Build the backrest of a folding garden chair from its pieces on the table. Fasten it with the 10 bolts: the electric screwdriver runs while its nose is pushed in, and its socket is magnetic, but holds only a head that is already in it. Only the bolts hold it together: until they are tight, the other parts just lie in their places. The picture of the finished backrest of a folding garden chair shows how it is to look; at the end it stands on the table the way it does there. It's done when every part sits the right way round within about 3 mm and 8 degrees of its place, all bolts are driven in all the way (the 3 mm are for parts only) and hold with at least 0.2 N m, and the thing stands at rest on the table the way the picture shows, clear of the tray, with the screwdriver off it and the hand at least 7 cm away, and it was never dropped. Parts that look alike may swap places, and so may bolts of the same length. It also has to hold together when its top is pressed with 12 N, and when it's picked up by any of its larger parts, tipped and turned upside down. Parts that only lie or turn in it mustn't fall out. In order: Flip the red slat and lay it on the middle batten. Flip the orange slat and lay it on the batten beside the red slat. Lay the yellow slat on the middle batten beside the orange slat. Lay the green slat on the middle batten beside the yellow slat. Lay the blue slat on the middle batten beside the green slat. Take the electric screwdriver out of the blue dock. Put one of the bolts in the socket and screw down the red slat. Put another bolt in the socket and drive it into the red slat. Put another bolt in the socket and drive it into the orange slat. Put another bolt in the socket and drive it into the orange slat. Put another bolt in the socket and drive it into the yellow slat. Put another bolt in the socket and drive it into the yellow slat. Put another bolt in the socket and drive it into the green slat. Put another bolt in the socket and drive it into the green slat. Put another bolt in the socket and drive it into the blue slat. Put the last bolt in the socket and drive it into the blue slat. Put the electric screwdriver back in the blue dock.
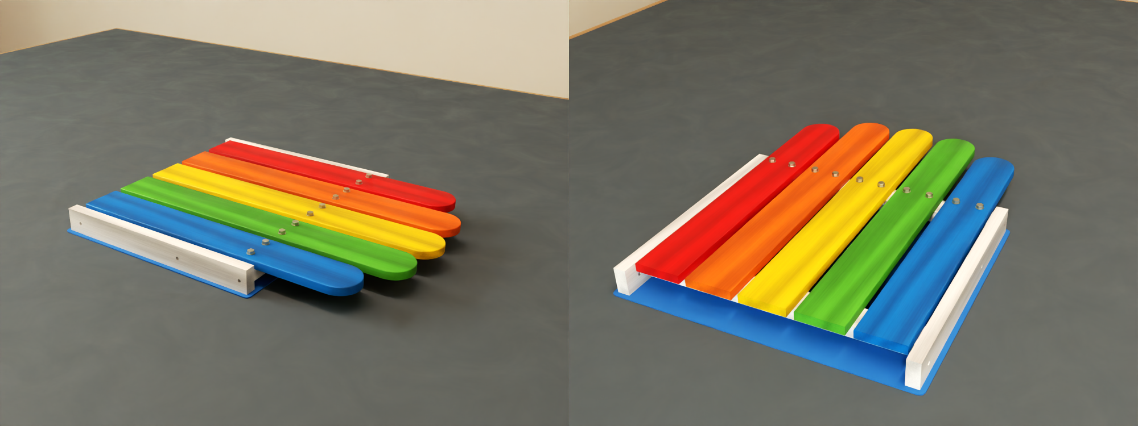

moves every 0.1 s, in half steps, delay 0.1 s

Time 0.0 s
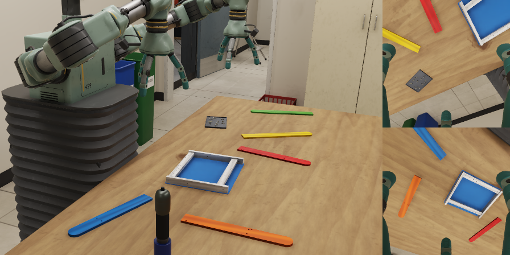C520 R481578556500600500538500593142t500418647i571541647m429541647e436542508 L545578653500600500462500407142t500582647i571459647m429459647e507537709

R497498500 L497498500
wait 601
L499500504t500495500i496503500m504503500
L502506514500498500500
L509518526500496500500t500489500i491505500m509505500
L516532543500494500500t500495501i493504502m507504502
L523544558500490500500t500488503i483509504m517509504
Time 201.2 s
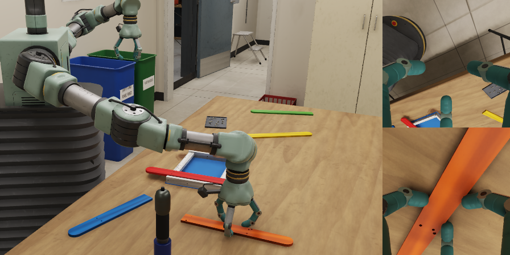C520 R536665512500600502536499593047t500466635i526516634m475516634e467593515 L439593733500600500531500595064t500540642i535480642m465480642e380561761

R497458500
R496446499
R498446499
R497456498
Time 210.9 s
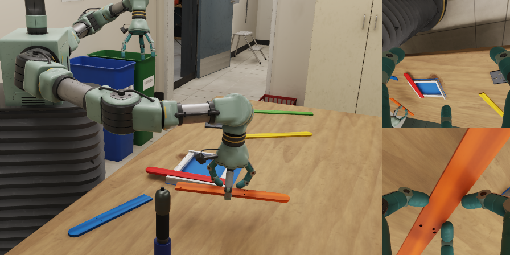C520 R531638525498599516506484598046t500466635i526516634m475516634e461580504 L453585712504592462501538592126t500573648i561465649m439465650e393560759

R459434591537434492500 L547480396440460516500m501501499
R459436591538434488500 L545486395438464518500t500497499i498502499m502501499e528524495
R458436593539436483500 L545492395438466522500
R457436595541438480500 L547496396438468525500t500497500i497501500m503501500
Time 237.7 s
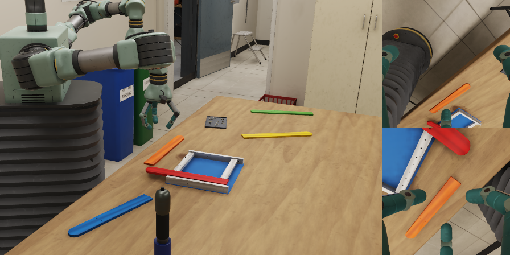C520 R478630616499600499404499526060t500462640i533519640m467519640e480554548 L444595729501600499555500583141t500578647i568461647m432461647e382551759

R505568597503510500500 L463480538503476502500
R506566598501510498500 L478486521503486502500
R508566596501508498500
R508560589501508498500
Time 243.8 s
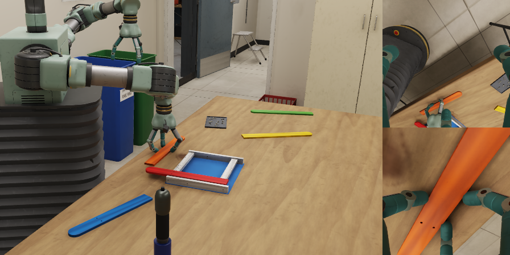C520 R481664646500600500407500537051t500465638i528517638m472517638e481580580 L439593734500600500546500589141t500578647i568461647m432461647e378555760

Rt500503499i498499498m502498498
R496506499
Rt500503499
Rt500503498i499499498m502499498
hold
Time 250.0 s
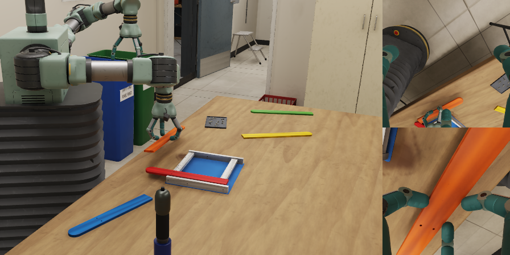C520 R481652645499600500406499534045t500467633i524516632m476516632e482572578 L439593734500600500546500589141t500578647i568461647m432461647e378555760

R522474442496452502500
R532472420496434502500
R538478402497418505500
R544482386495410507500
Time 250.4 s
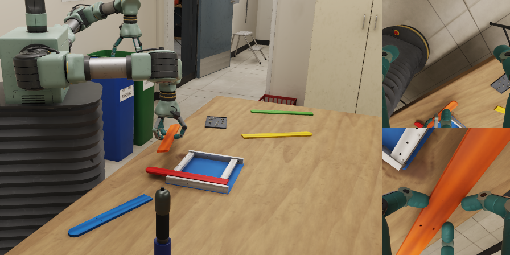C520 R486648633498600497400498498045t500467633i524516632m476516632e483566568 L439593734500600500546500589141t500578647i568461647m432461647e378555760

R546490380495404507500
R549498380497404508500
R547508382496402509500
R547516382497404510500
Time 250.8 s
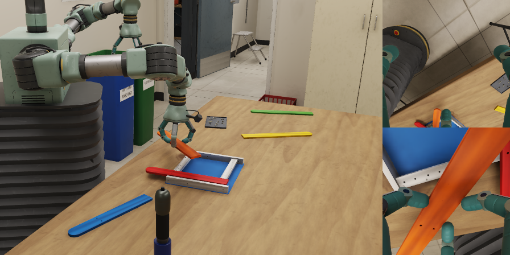C520 R495648612496600494418493443045t500467633i524516632m476516632e482561553 L439593734500600500546500589141t500578647i568461647m432461647e378555760

R543520388497410510500
R538522402499420509500
R528522422498436506500
R521518443498452506500
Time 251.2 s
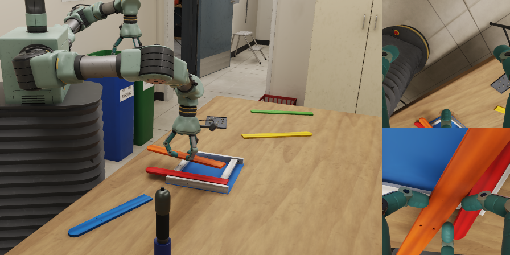C520 R502652594495599490457489411045t500467633i524516632m476516632e480560543 L439593734500600500546500589141t500578647i568461647m432461647e378555760

R511512464498470503500
hold
hold
hold
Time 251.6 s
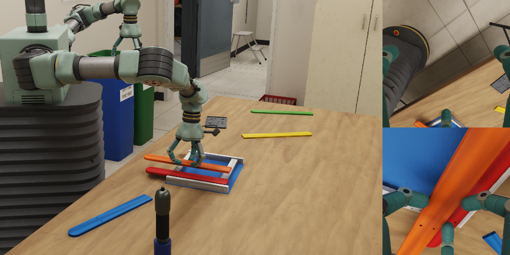C520 R504654590494599488469487406045t500467633i524516632m476516632e480561541 L439593734500600500546500589141t500578647i568461647m432461647e378555760

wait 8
R500498497502498501500
hold
hold
hold
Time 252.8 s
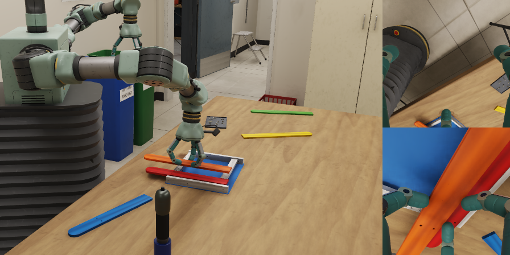C520 R504654590494599489470487405045t500467633i524516632m476516632e480561541 L439593734500600500546500589141t500578647i568461647m432461647e378555760

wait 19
Rm502498499
hold
Rm501497499
hold
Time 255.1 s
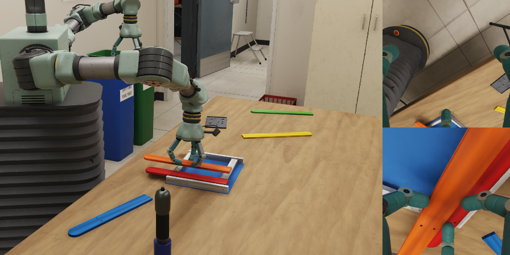C520 R504654590494599489470487405045t500467633i524517632m476517632e480561541 L439593734500600500546500589141t500578647i568461647m432461647e378555760

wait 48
R498500499
R497504500498502499500
R497510500496502499500
R498518499492502501500
R500520500490502500500
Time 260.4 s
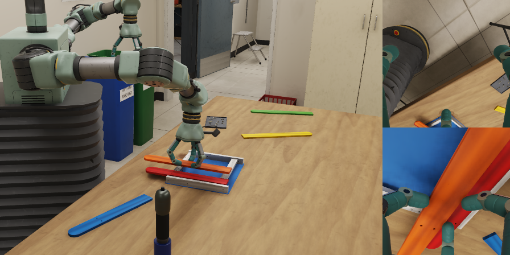C520 R504655590494599487469486406045t500467633i524517632m476517632e480562543 L439593734500600500546500589141t500578647i568461647m432461647e378555760

R500518500492500501500
R500512500494500501500
R500504497497500500500
hold
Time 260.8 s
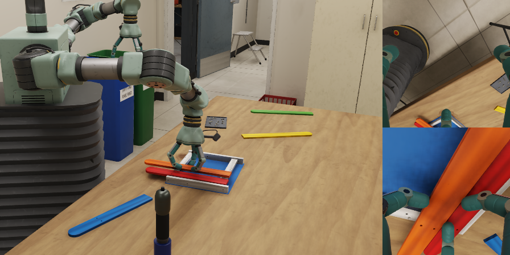C520 R504659590493598482469481407045t500467633i524517632m476517632e481564546 L439593734500600500546500589141t500578647i568461647m432461647e378555760

hold
R497498498
Ri498497499
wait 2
Ri499497499
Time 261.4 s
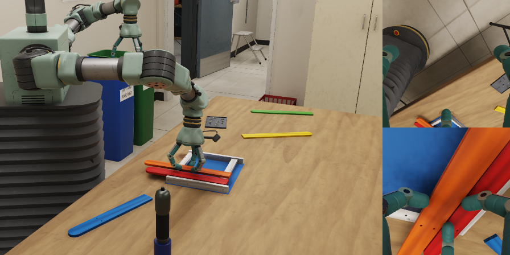C520 R504659590493598482469481407045t500467633i524517632m476517632e481564546 L439593734500600500546500589141t500578647i568461647m432461647e378555760

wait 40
R500498497
R501500498
R500502500
R500504500499498502500
hold
R500500497
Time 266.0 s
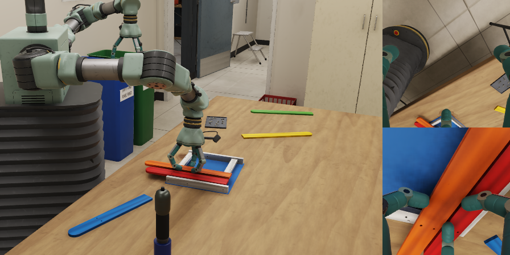C520 R505660590493598481469480407045t500467633i524517632m476517632e481565547 L439593734500600500546500589141t500578647i568461647m432461647e378555760

hold
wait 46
Rt500503500i501498500m499498500
R497498498t500501500i503499502m496499502
Rt500500501i505500503m495500503
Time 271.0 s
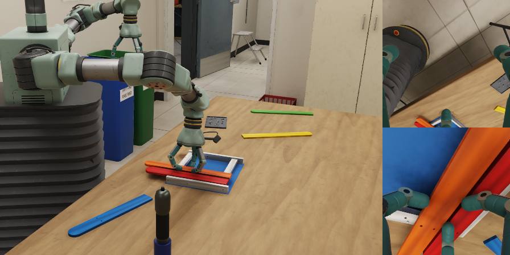C520 R505660590493598481470480407045t500467633i524517632m476517632e481565547 L439593734500600500546500589141t500578647i568461647m432461647e378555760

Rt500500501i505500503m495500503
Ri505500502m496500502
Rt500497504i507501504m494501504
R500498497t500497503i507502504m494502504
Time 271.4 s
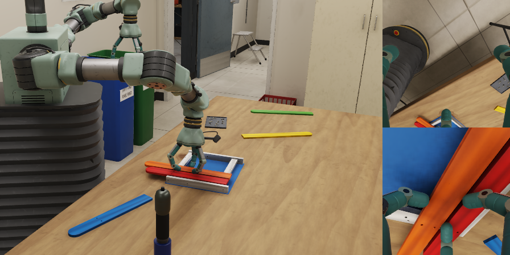C520 R504659590493598481470480407050t500466634i528517635m472517635e481564547 L439593734500600500546500589141t500578647i568461647m432461647e378555760

R500496497t500497502i509503506m493503505
R498494496t500497503i508503506m493503505
R497490498t500499503i509504507m492504506
R495484497t500497504i509505506m493504505
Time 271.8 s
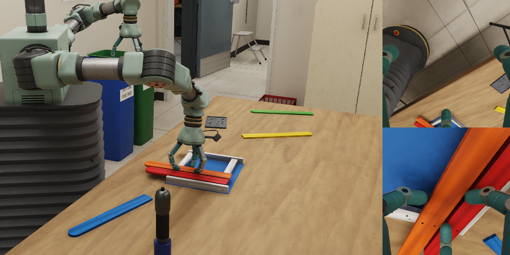C520 R505658590493598481470480407060t500463638i533518640m466519640e481563547 L439593734500600500546500589141t500578647i568461647m432461647e378555760

R496480495m496503504
R496476495m501500501
R497474498i497500499m505498498
Ri494498498
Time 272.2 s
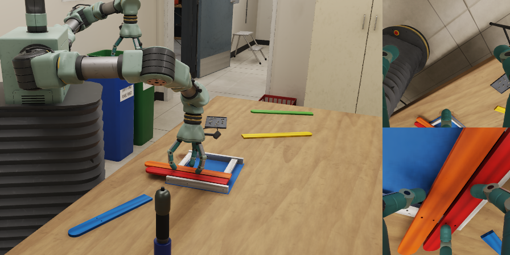C520 R504655590493598481470480407071t500460642i541522645m461522644e481561546 L439593734500600501546500589141t500578647i568461647m432461647e378555760

R498490499
Ri497498498
hold
hold
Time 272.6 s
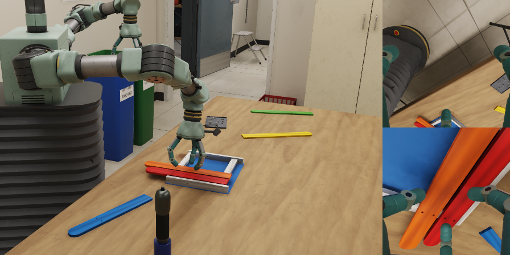C520 R504653590493598481470480407064t500460642i535520642m465520642e481560546 L439593734500600500546500589141t500578647i568461647m432461647e378555760

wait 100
R498496499
R498490499
R501482498501504498500
R505474493501514496500
R512470486502528494500i499500500m501500499
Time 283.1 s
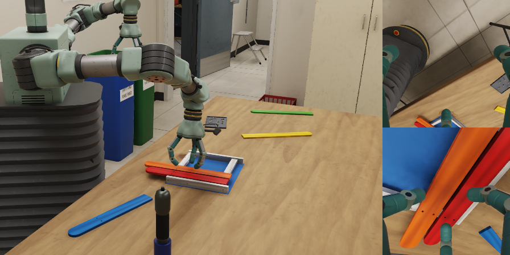C520 R505652590493598482468480407064t500460642i535520642m465520642e481559545 L439593734500600500546500589141t500578647i568461647m432461647e378555760

R520468475501546491500
R529470466501562488500e493488478
R540476457500582486500
R547484455500594483500t500501500m501499500
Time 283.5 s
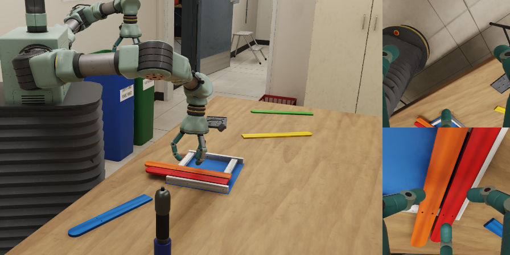C520 R509647586494599484441483421063t500460642i534520642m466520641e479556541 L439593734500600500546500589141t500578647i568461647m432461647e378555760

R552490451500604483500t500501499i499500499m500500499
R553494449502604484500
R553498449502606484500i500500499
R552500451502604484500m501500500
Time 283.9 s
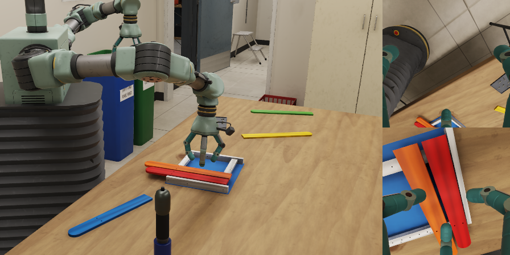C520 R519645578495599488405491471061t500461641i533519641m466519640e478559535 L439593734500600500546500589141t500578647i568461647m432461647e378555760

R549506452503606485500t500501499i500500499
R551508453504606488500
R549512452504606488500
R549514452504606491500
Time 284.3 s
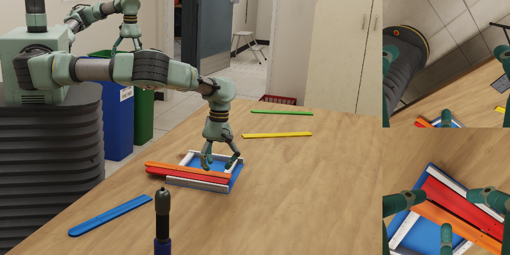C520 R528647569497600493407499536060t500462640i533519640m467519640e478564533 L439593734500600500546500589141t500578647i568461647m432461647e378555760

R549516452504604491500m500500499
R549518452506602492500
R543516457505592493500
R537514462503580495500
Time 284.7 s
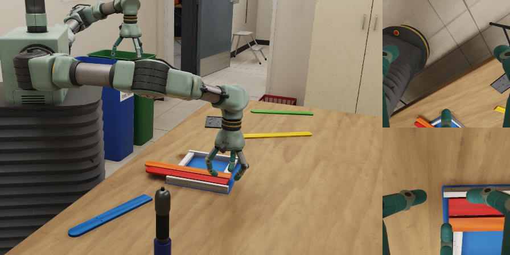C520 R536649562498600497441501580060t500462640i533519640m467519640e478568532 L439593734500600500546500589141t500578647i568461647m432461647e378555760

R527512473502560497500
R518508481502542497500
R508504489502524497500
R502500494501510498500
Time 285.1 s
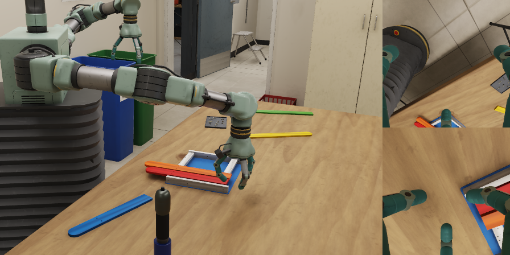C520 R543652557499600500481500598060t500462640i533519640m467519639e478573534 L439593734500600500546500589141t500578647i568461647m432461647e378555760

hold
hold
hold
hold
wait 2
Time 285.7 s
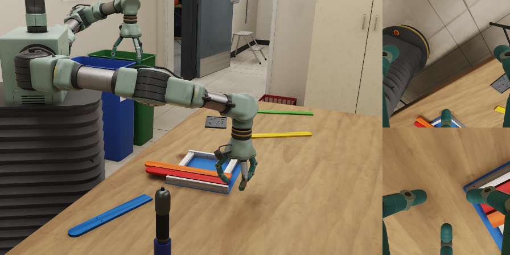C520 R543653556500600500483500599060t500462640i533519640m467519639e478573535 L439593734500600500546500589141t500578647i568461647m432461647e378555760

hold
B500501500
B503505500
B506511500
B510518500
B513525500
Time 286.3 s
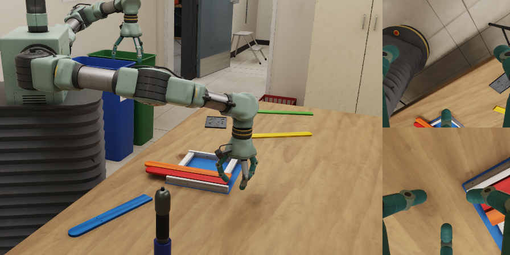C520 R544653560500600500483500599060t500462640i533519640m467519639e480573539 L441592737500600501546499589141t500578647i568461647m432461647e379555764

B517531500
B521537500
B524543500
B526548500
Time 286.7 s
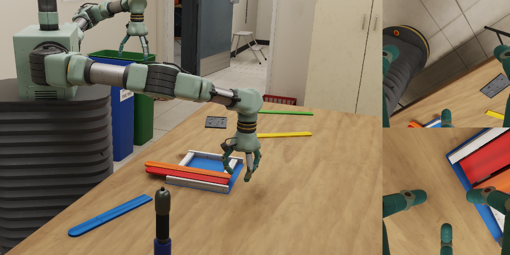C520 R549653574500600500483500599060t500462640i533519640m467519639e484573550 L446593751500600501546500589141t500578647i568461647m432461647e383555775

B528552500
B531556500
B533560500
B534563500
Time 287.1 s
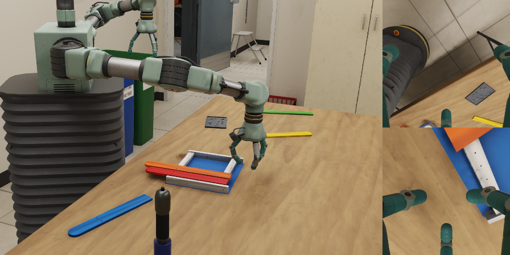C520 R559653600500600500483500599060t500462640i533519640m467519639e495573579 L456593778500600501546500589141t500578647i568461647m432461647e394555805

B535565500
B536566500
B537566500
B537566500
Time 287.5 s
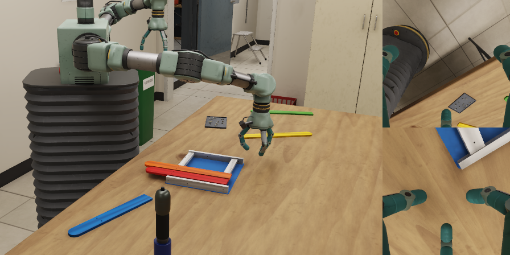C520 R570653630500600500483500599060t500462640i533519640m467519639e506573608 L467593808500600500546500589141t500578647i568461647m432461647e405555834

B536566500
B535564500
B534562500
R497496498 B532559501
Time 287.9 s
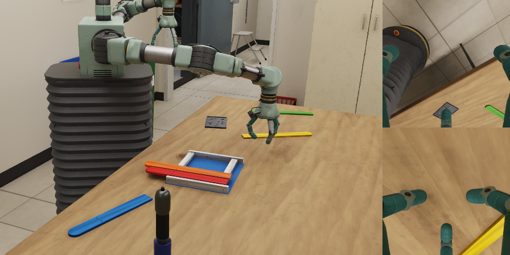C520 R579653655500600500483500599060t500462640i533519640m467519639e514573630 L476593833500600500546500589141t500578647i568461647m432461647e413555855

B530556500
B528551500
B526546500
B523541500
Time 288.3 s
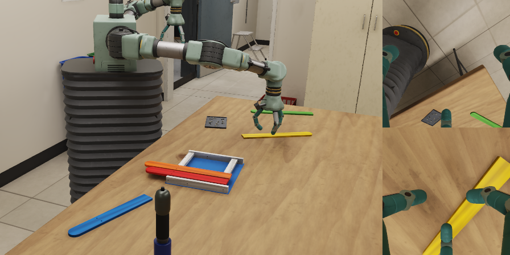C520 R589652682500600500483500599060t500462640i533519640m467519639e525573660 L486593860500600500546500589141t500578647i568461647m432461647e424555885

B519535500
B516529500
B513523500
B509517500
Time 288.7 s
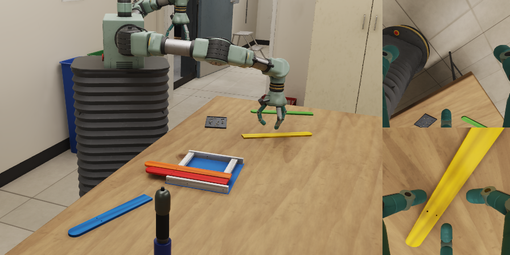C520 R594652695500600500483500599060t500462640i533519640m467519639e530573673 L491593873500600500546500589141t500578647i568461647m432461647e429555899

B505510500
hold
hold
hold
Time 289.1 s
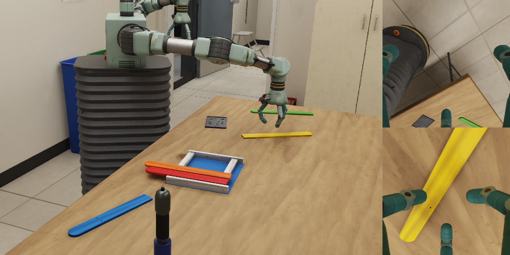C520 R595653698500600500483500599060t500462640i533519640m467519639e531573676 L492593875500600500546500589141t500578647i568461647m432461647e430555902

hold
hold
hold
hold
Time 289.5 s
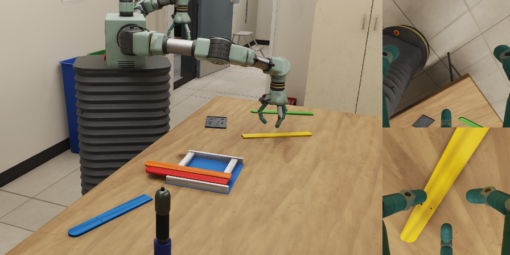C520 R595653698500600500483500599060t500462640i533519640m467519639e531573676 L492593876500600500546500589141t500578647i568461647m432461647e430555902

hold
hold
hold
hold
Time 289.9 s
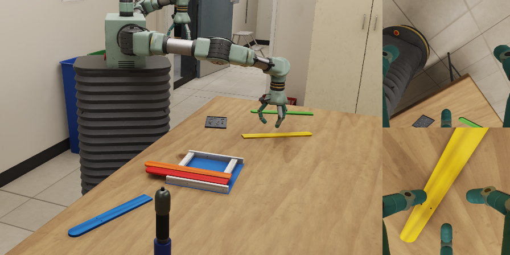C520 R595653698500600500483500599060t500462640i533519640m467519639e531573676 L492593875500600500546500589141t500578647i568461647m432461647e430555902

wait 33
R498504496
R500514493
R504528488
R508536486
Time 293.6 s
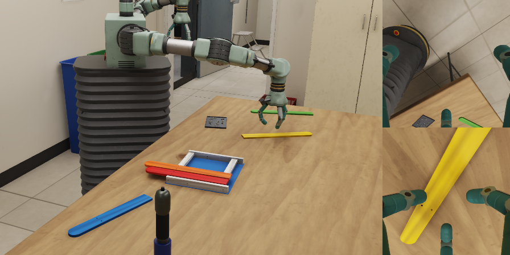C520 R596655697500600500483500599060t500462640i533519640m467519639e531575677 L492593875500600500546500589141t500578647i568461647m432461647e430555902

R508538486
R503534490
R499524494
R497516498
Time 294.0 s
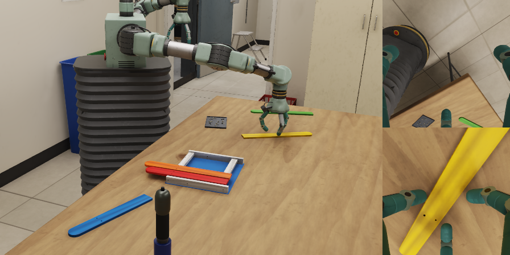C520 R597662695499600500483500599060t500462640i533519640m467519639e532581680 L492593875500600500546500589141t500578647i568461647m432461647e430555902

R498508499
Rt500501499i499499499m501499499
R496502499502502501500t500502500i497498499m503498499
R496506499t500503500i495497499m505497499
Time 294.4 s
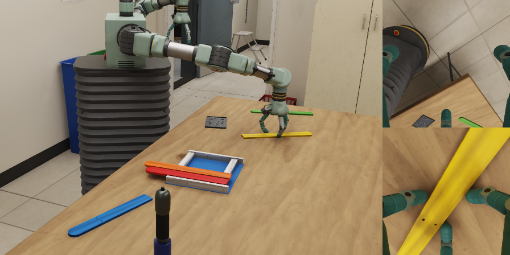C520 R597663695500600500483500599058t500463639i532519639m468519639e532582681 L492593875500600500546500589141t500578647i568461647m432461647e430555902

R496508499t500503499i495497499m505497499
R497506498i497498499m503498499
R496506499t500502499i498498499m502498499
R494506501
